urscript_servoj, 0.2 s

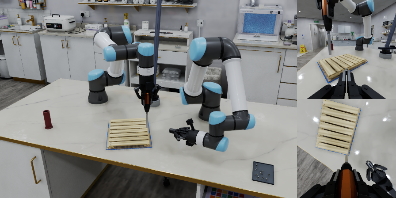R joints 41 33 58 90 90 2, 520 150 276, 0 0 -100, -62 79 -1, 31. L joints -27 32 110 57 43 4, 482 287 98, -26 -97 -5, -97 26 0, 2. Camera 1807 642 905, -85 -32 -41, -34 94 -2
servoj([0.7097, 0.5695, 1.0126, 1.5774, 1.5769, 0.0430]) # right
rq_move(162) # right
servoj([-0.4760, 0.5670, 1.9233, 0.9990, 0.7422, 0.0614]) # left
rq_move(249) # left

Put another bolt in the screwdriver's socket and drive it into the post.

servoj([0.7688, 0.6501, 0.8432, 1.4890, 1.5745, 0.1012]) # right
rq_move(191) # right
rq_move(255) # left
